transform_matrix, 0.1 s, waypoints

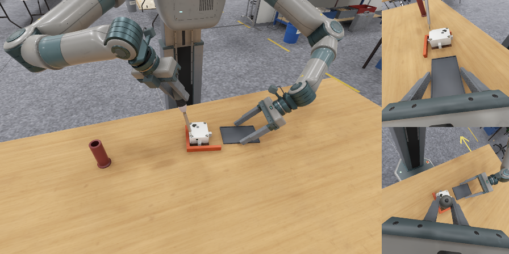R 464 -172 212, -19 53 -83, 67 68 28, 32. L 515 64 18, -19 -70 -69, -96 26 0, 96. Base. Camera 994 -313 589, -69 23 -69, 32 95 0
right matrix: -0.716 0.673 -0.185 0.464 0.505 0.683 0.528 -0.172 0.482 0.284 -0.829 0.212; gripper: 0.032
left matrix: -0.179 -0.965 -0.192 0.515 -0.669 0.262 -0.695 0.064 0.721 0.004 -0.693 0.018; gripper: 0.096
base: 0.000 0.000 0.000

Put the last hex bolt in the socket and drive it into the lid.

right matrix: -0.715 0.674 -0.187 0.464 0.509 0.685 0.522 -0.172 0.479 0.278 -0.832 0.212; gripper: 0.023
left matrix: -0.181 -0.965 -0.192 0.510 -0.668 0.263 -0.696 0.034 0.722 0.002 -0.692 0.018; gripper: 0.086
base: 0.000 0.000 0.001
